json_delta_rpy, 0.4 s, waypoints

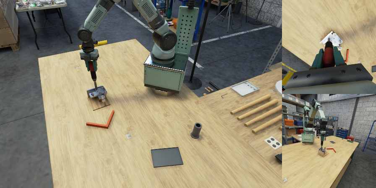R 250 -407 233, 0 0 -100, -26 97 0, 32. Camera 1030 166 841, -71 -24 -66, -32 95 1

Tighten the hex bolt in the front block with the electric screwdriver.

{"arm": {"position": {"x": -0.1, "y": 0.8, "z": -4.8}, "rotation": {"roll": -0.1, "pitch": -0.1, "yaw": 0.0}, "grip": 0.00}}
